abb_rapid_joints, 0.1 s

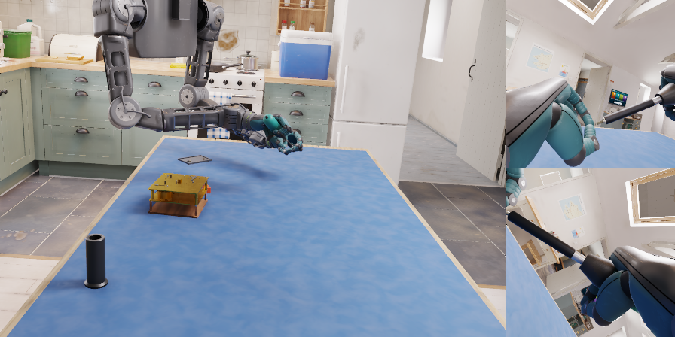R joints 13 12 -52 95 -63 -50 48, 571 -17 186, 76 -29 -58, 64 46 61, 0, tips 14 33 123, 19 38 121, 6 42 77, -10 38 74. L joints -13 -4 0 90 127 -24 -85, 527 128 123, 64 -67 -37, -73 -39 -56, 0, tips 18 -39 106, 19 -50 108, 6 -44 66, -10 -42 59. Torso joints 608. Base. Camera 1320 -1454 567, -50 82 -28, 84 53 6
T_ROB_R: MoveAbsJ [12.8,12.0,-51.6,94.9,-62.6,-49.6,47.9], vmax, fine, tool0;
T_ROB_R: g_MoveTo 0.0;
T_ROB_R: Set_thumb [13.7,32.8,122.8];
T_ROB_R: Set_index [19.0,38.2,120.7];
T_ROB_R: Set_middle [6.1,41.7,76.7];
T_ROB_R: Set_ring [-9.6,38.0,74.0];
T_ROB_L: MoveAbsJ [-13.3,-3.8,0.3,89.6,126.9,-24.0,-84.5], vmax, fine, tool0;
T_ROB_L: g_MoveTo 0.0;
T_ROB_L: Set_thumb [17.7,-39.3,106.0];
T_ROB_L: Set_index [19.5,-50.3,108.0];
T_ROB_L: Set_middle [6.5,-44.5,65.6];
T_ROB_L: Set_ring [-10.2,-41.9,58.9];
Set_torso [607.6];
Set_base [0.0,0.0,0.0];

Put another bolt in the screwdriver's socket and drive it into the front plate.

T_ROB_R: MoveAbsJ [12.9,11.8,-51.5,95.0,-62.0,-49.7,47.4], vmax, fine, tool0;
T_ROB_R: Set_thumb [30.1,70.2,103.6];
T_ROB_R: Set_index [24.8,14.9,103.0];
T_ROB_R: Set_middle [6.5,42.4,71.9];
T_ROB_R: Set_ring [-9.8,40.3,66.1];
T_ROB_L: MoveAbsJ [-13.2,-3.6,0.3,89.5,126.9,-24.0,-84.4], vmax, fine, tool0;
T_ROB_L: Set_thumb [17.9,-42.2,104.7];
T_ROB_L: Set_index [19.9,-47.5,106.4];
T_ROB_L: Set_middle [6.4,-43.9,65.1];
T_ROB_L: Set_ring [-10.1,-41.9,58.9];
Set_base [-2.6,4.7,-1.3];
